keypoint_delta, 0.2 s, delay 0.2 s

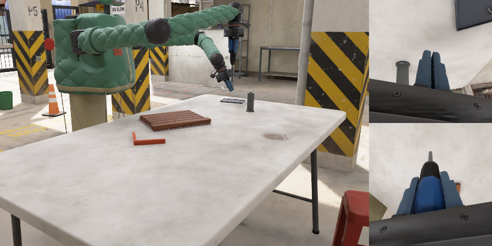R 263 117 1883, 0 100 1, 57 0 -82, 31. L 294 371 2125, 44 87 -21, 74 -22 63, 2. Base. Camera 470, 0 27 96, 100 0 0

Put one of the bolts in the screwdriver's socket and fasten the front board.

R500497500518499475482499525 L457505422554448471566446472
